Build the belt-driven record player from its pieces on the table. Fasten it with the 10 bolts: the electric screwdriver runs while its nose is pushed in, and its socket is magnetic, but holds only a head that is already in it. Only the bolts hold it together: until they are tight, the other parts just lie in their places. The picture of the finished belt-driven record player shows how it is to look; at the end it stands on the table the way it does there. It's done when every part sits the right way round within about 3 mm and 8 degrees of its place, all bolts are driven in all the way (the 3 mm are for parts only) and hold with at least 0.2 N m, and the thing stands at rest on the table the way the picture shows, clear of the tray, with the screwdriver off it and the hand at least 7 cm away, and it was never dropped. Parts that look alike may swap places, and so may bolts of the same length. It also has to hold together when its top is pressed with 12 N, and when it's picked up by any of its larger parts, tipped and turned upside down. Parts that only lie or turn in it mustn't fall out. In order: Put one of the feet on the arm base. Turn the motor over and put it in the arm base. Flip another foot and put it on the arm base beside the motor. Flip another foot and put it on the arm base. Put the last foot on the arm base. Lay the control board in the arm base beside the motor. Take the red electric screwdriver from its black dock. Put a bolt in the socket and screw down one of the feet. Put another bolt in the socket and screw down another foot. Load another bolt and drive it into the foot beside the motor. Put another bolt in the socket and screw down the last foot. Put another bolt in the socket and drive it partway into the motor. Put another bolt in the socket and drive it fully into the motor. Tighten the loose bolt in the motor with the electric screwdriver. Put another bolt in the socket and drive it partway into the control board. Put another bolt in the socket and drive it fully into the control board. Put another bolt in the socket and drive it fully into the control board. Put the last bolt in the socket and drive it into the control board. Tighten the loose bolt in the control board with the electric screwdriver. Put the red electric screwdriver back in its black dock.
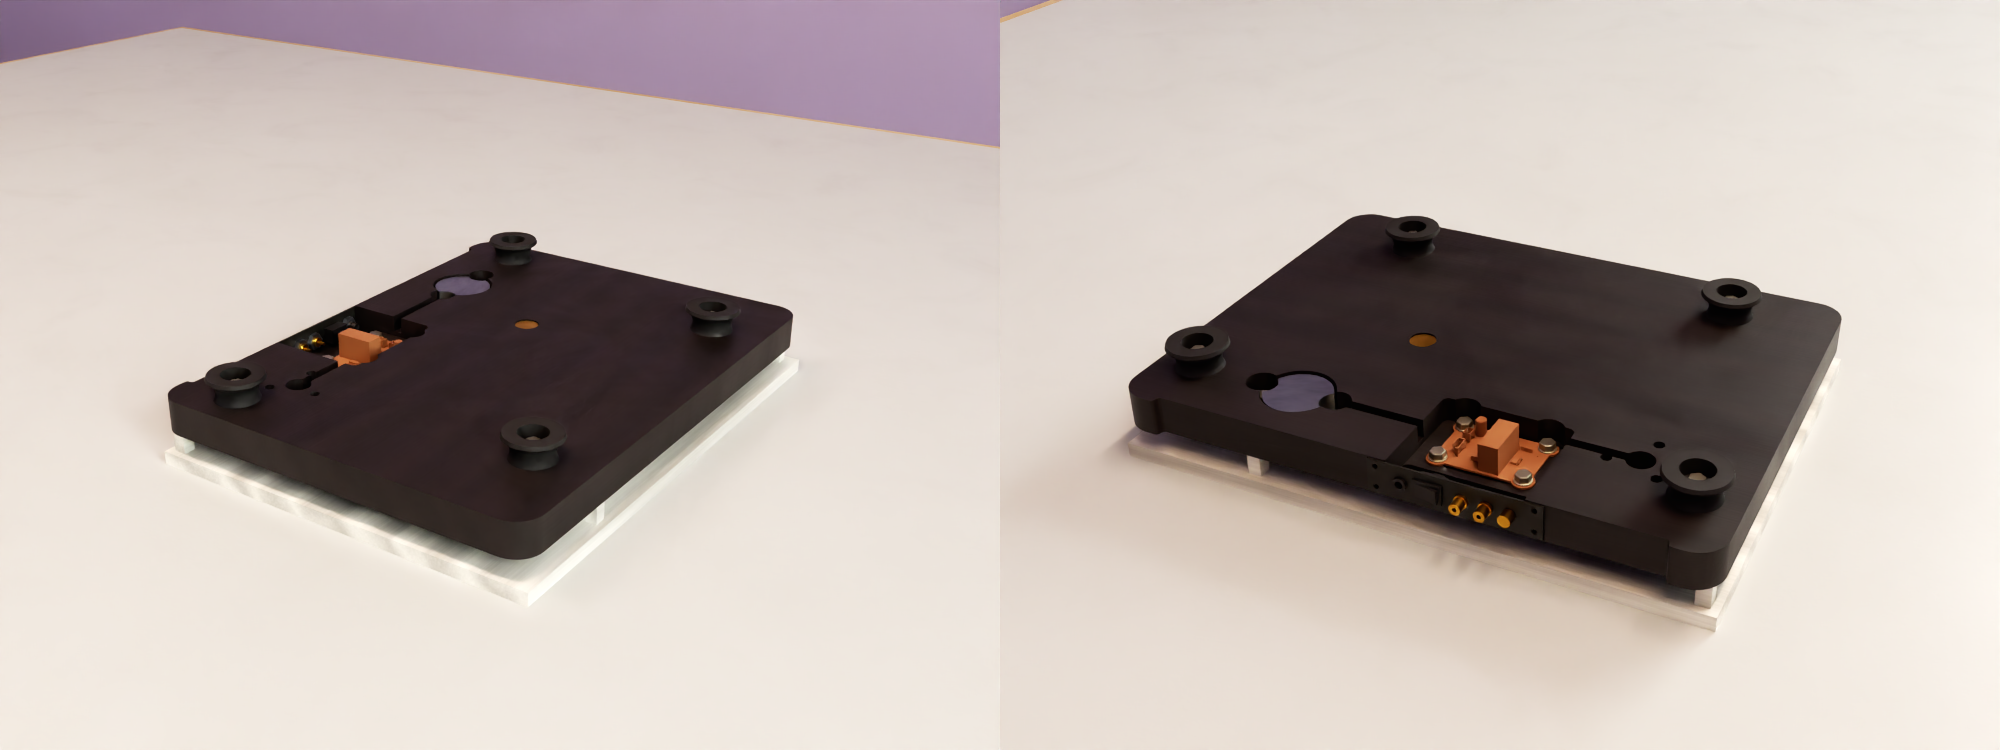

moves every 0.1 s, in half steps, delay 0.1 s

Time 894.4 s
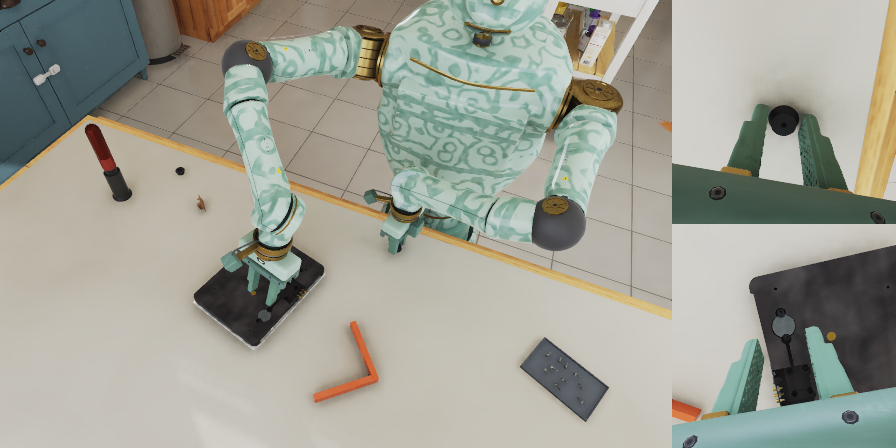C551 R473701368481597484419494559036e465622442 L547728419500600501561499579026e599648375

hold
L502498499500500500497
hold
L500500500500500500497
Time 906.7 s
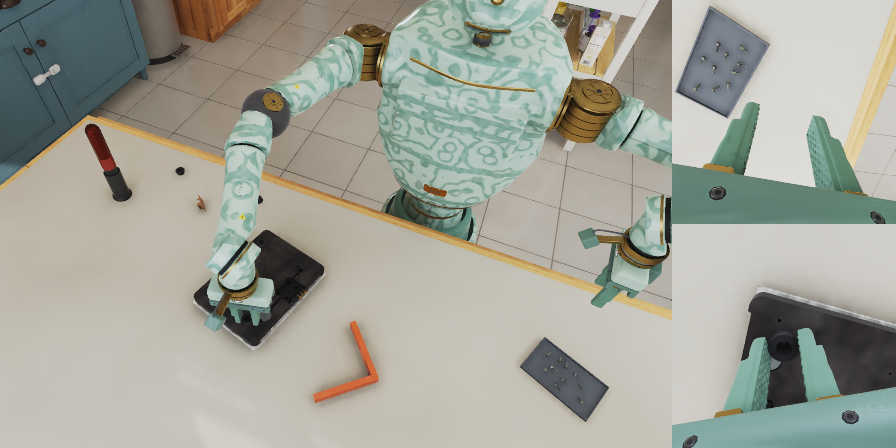C551 R466714360500600500401500513024e474640430 L633687364500600500546500589040e697643397

R501500502
hold
hold
hold
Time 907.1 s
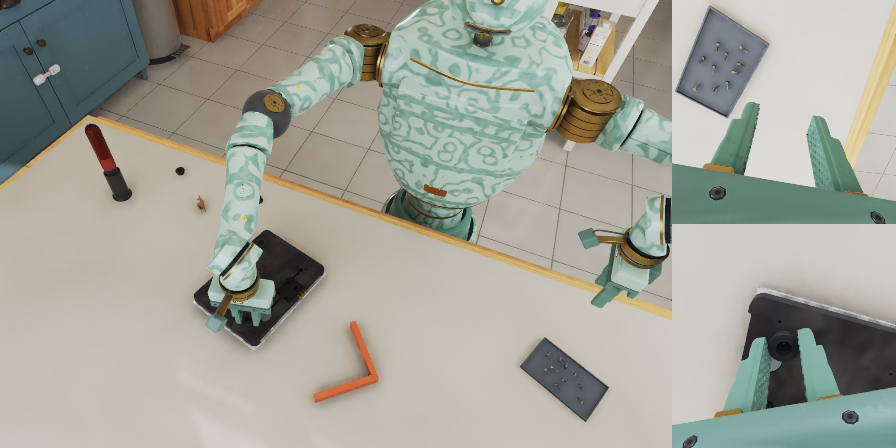C551 R466715361500600500401500513024e474640430 L633687364500600500546500589040e697643397

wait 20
R501502497
R500508494
R501516491
R501522491
R500520494
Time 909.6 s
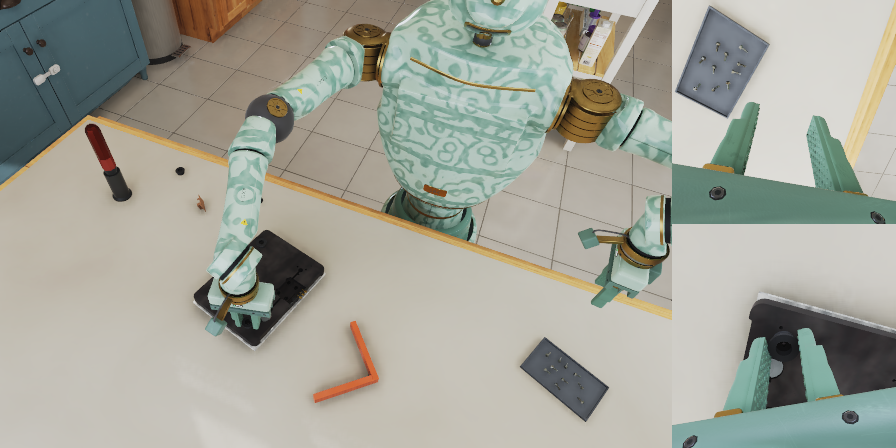C551 R466718359500600500401500513024e477644428 L633687364500600500546500589040e697643397

R501516497
R500510500
hold
R501502502
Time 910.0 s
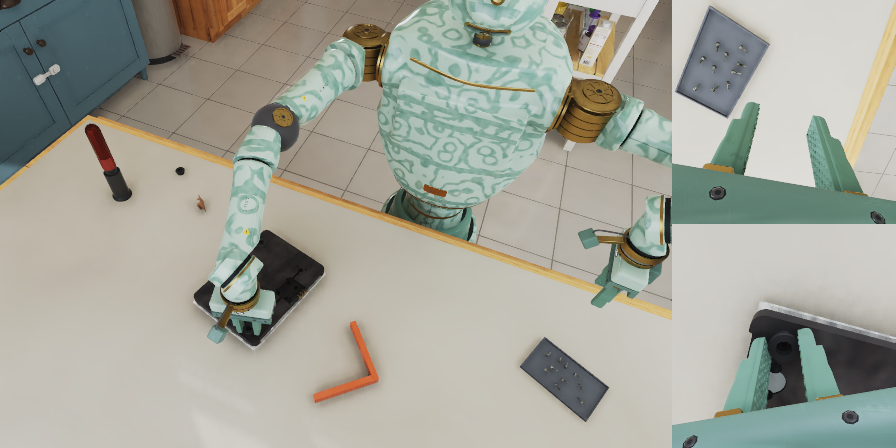C551 R466721358500600500401500513024e478646427 L633687364500600500546500589040e697643397

R501500502
hold
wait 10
R500500500500500500510
hold
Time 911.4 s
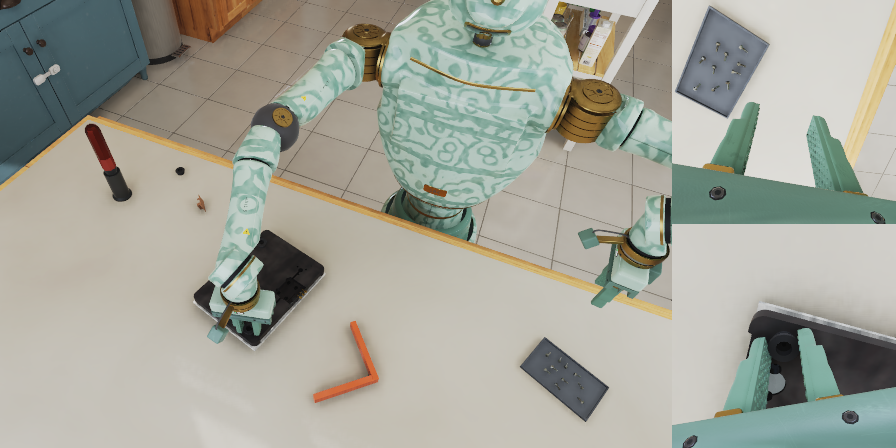C551 R466721358500600500401500513024e478646427 L633687364500600500546500589040e697643397

hold
hold
R501498502
hold
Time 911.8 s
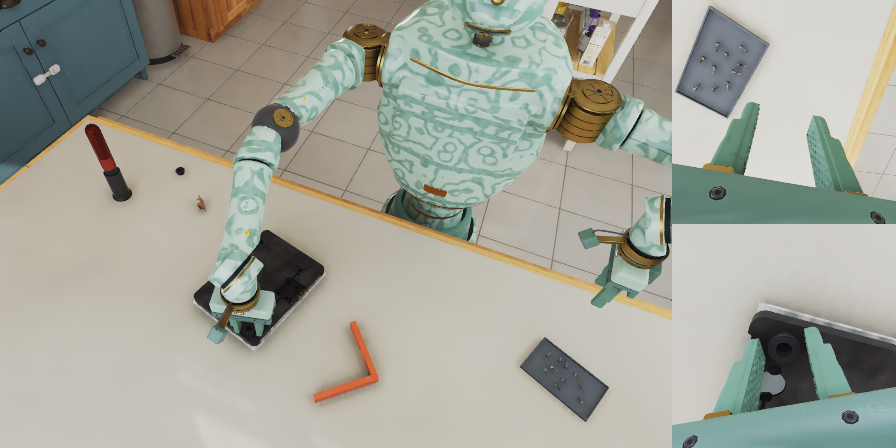C551 R466721358500600500401500513034e478646427 L633687364500600500546500589040e697643397

hold
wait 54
R500488504
R499474509
R495460530500496500500
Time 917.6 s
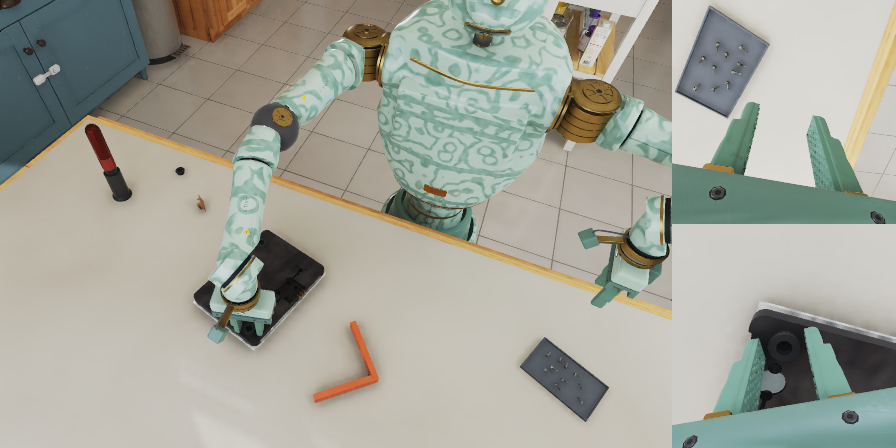C551 R466719359500600500401500513034e476643428 L633687364500600500546500589040e697643397

R492452555500492500500
R492460579500488500500
R495478597502484499504e431450585
R496490606501482497500
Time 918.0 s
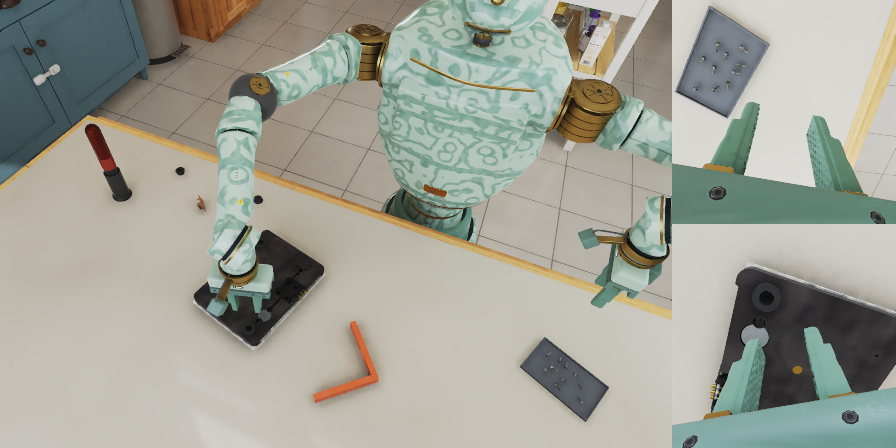C551 R464711372499600500400499506034e462632443 L633687364500600500546500589040e697643397

R495496608501482497500
R493498609502484499500e449494597
R494498606502484499500
R493500604502482499500e463510598
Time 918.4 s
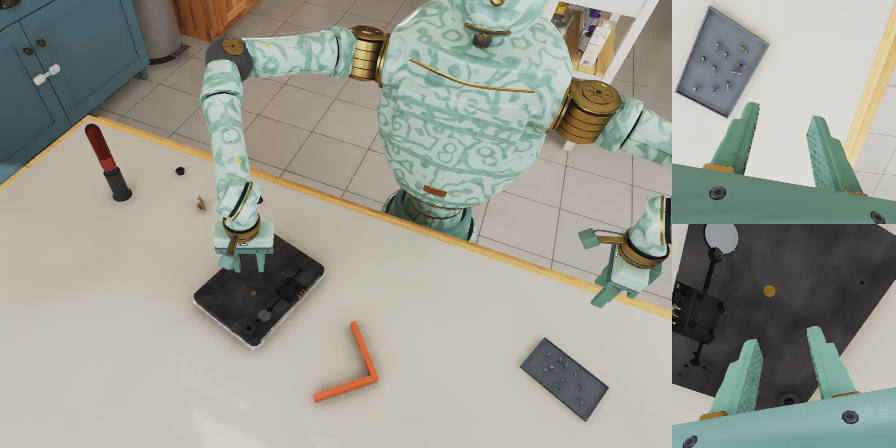C551 R463710395500600499400499493038e450629464 L633687364500600500546500589040e697643397

R492504607502482499500 Le499498498
R491504608502484499500e475528608
R492500607502484499500
R495502608502482499500e494538611
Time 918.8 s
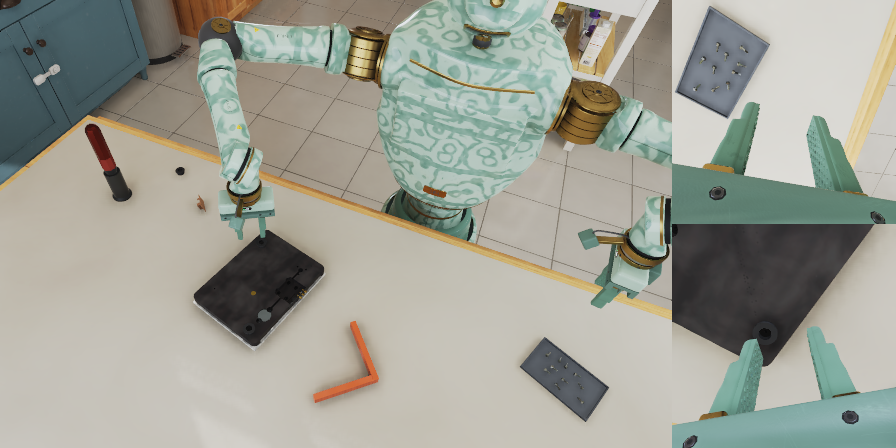C551 R462710417500600499402500480038e445634488 L633687364500600500546500589040e697643397

R496502606502482499500
R495506608503484501500
R496512606503484501500
R497524592504486498500
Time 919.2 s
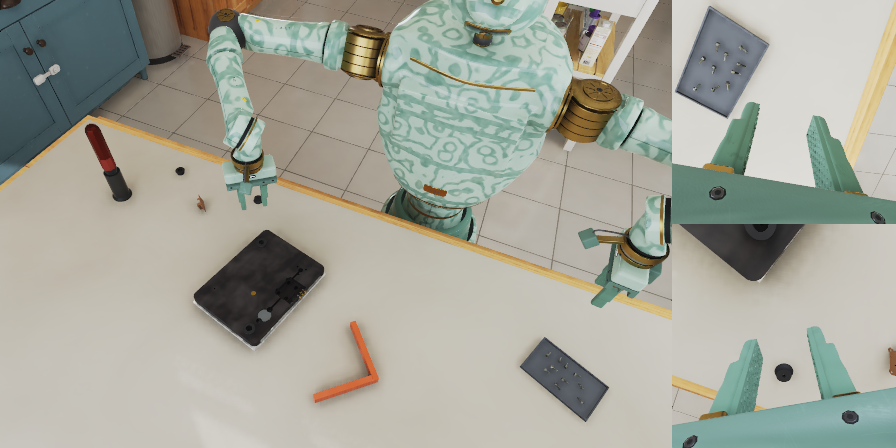C551 R461712442500600499406499467038e448643513 L633687364500600500546500589040e697642397

R497538577504490498500
R497538551502494499500 L500500500
R497528525
R498516510
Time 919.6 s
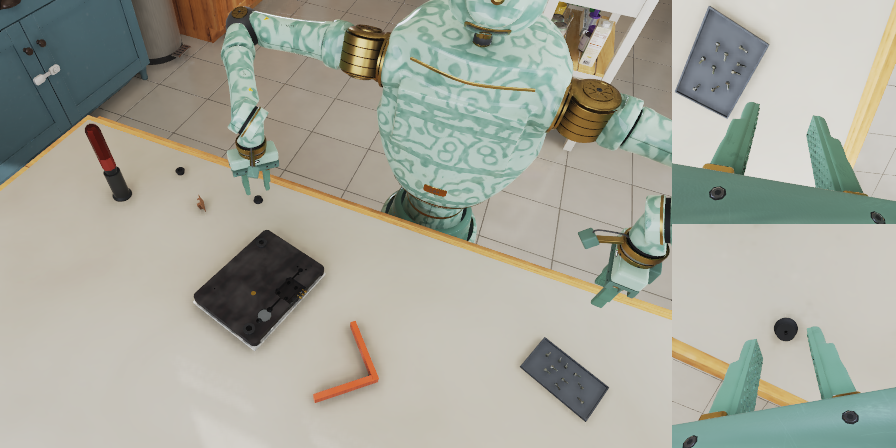C551 R460719454500600500408500462038e452648524 L633687364500600500546500589040e697642397

R497508503
hold
hold
hold
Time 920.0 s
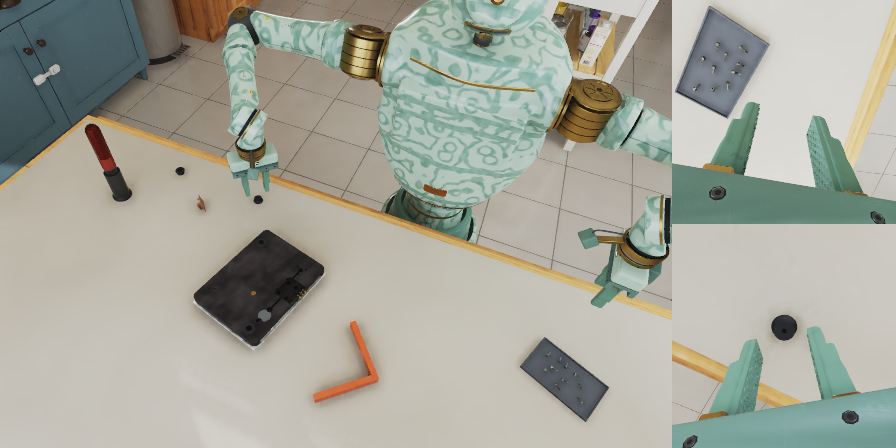C551 R460720454500600500408500462038e452648524 L633687364500600500546500589040e697642397

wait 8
R501508502
R501518502
R501528502
R500532500
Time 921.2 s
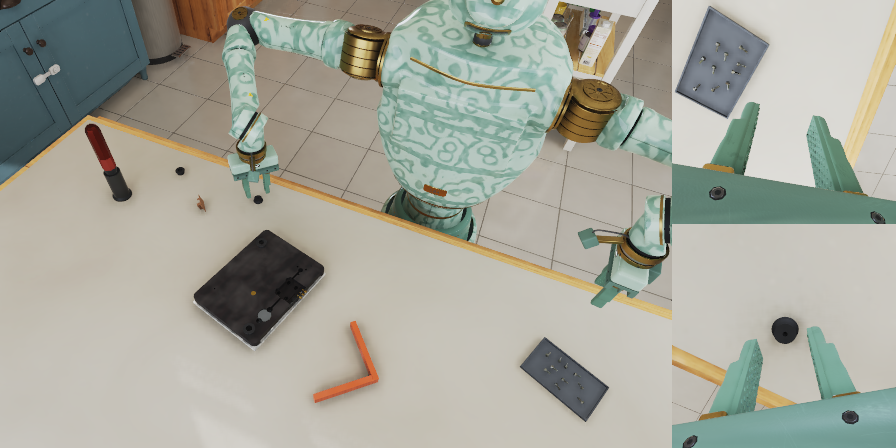C551 R460725454500600500408500462038e451648523 L633687364500600500546500589040e697642397

R498526501
R498514501
hold
R501500502
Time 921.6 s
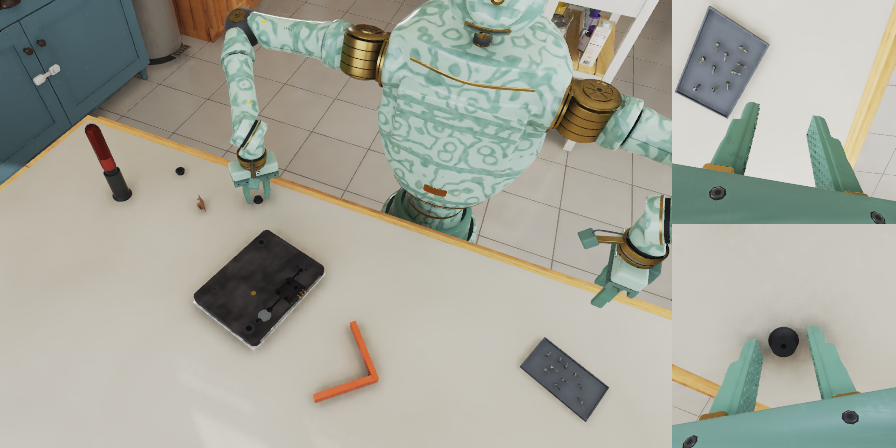C551 R459728454500600500408500462038e451647522 L633687364500600500546500589040e697642397

R501500502500500500497
hold
R500500500500500500497
hold
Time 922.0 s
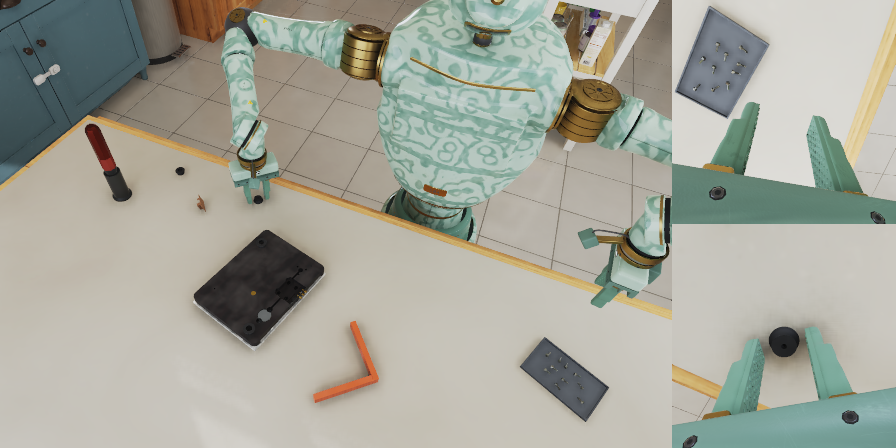C551 R459728454501600500408500462032e451647522 L633687364500600500546500589040e697642397

R501498502501500502497
hold
R500498500500500500497
R500500500
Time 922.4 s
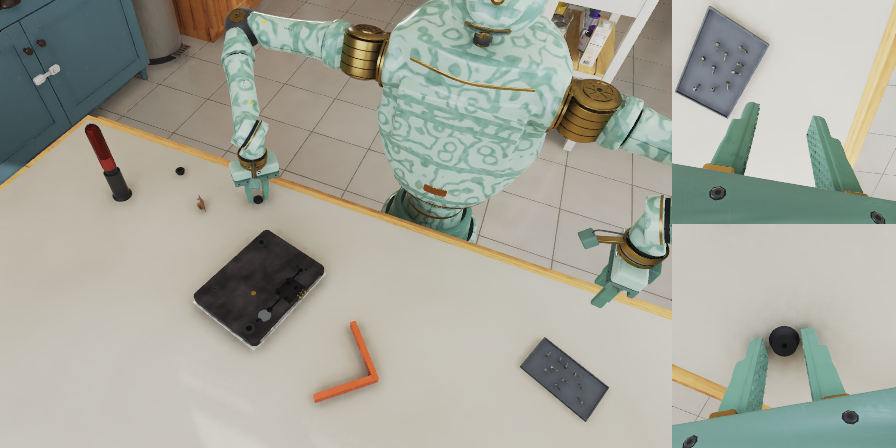C551 R459728454500600500408500462026e451647522 L633687364500600500546500589040e697642397

R500500500500500500497
hold
R500500500500500500497
hold
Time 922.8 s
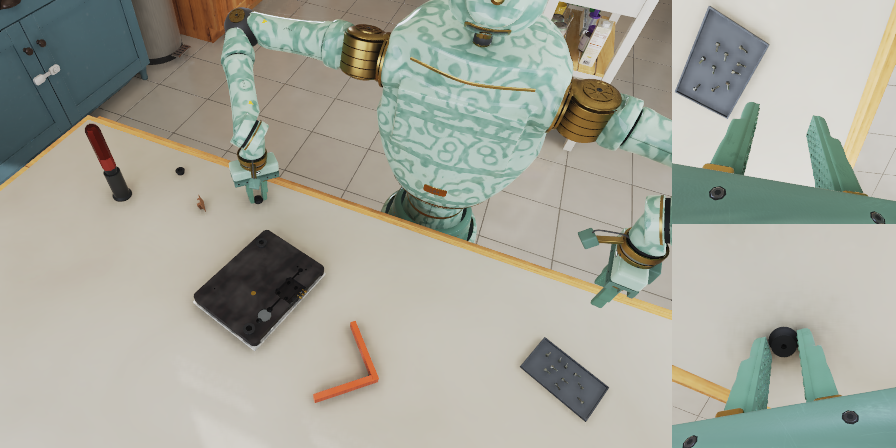C551 R459728454500600500408500462020e451647521 L633687364500600500546500589040e697642397

R501498502500500500497
hold
R500500500500500500497
R500500500
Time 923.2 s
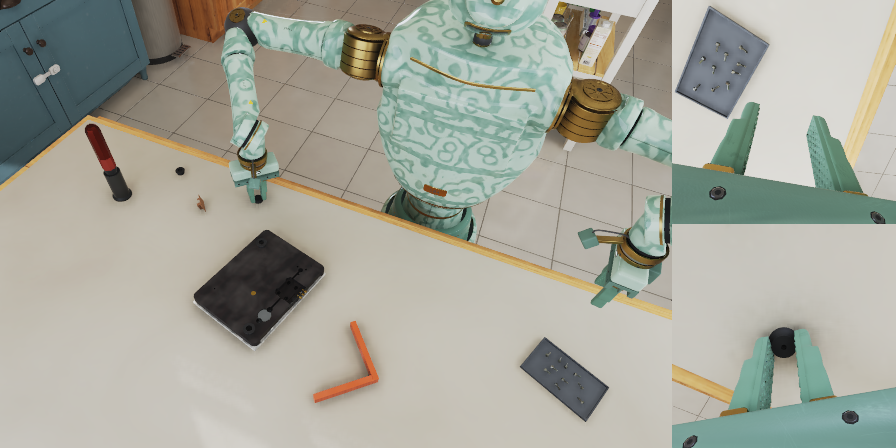C551 R459728454500600500408500462019e451647521 L633687364500600500546500589040e697642397

hold
hold
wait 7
R502488499
R502470499
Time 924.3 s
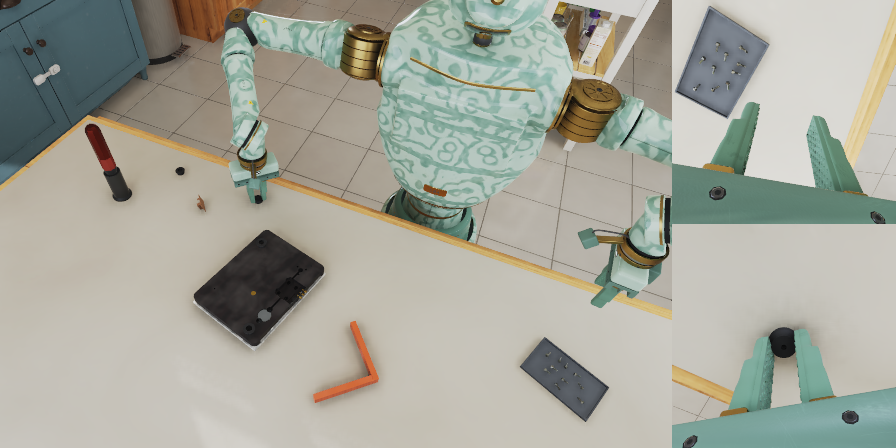C551 R460726454500600500408500462019e451647522 L633687364500600500546500589040e697642397

R502450499
R500434500
R500434500
R500450500
